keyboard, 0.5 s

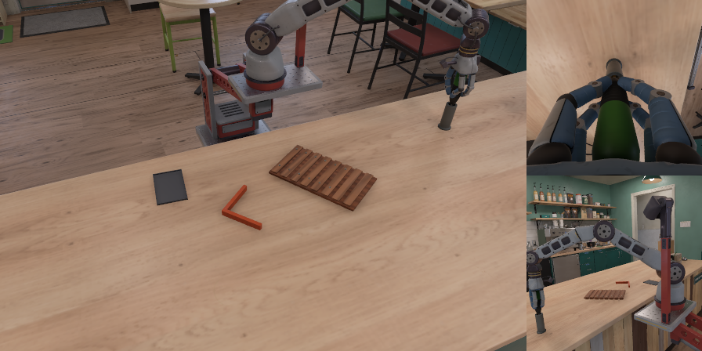R 693 776 1342, 5 100 2, -20 -1 98, 7, tips 20 -10 145, 18 13 146, -18 12 145, -18 -12 145. Base. Camera 928, 0 66 75, 100 0 0

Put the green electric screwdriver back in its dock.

> f9 w1 x7
